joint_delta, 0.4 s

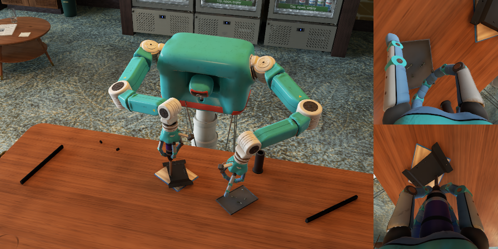R joints 79 20 -56 79 75 -102 121, 484 -27 153, 0 0 -100, 62 -78 0, 28, tips 0 -19 123, 20 0 122, 0 22 122, -20 0 122. L joints 66 57 -65 93 -88 74 -42, 498 224 80, 0 -27 -96, 3 -96 27, 0, tips 0 6 110, 85 0 117, 0 -6 111, -85 0 117. Torso joints 395. Base. Camera 1620 368 1156, -78 -23 -58, -28 96 1

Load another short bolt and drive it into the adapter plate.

R506503499501506499502485t499523486i464509471m497459466r539509467 L475519524537522476337501t500499499i504500497m500502498r500500500 B500500500
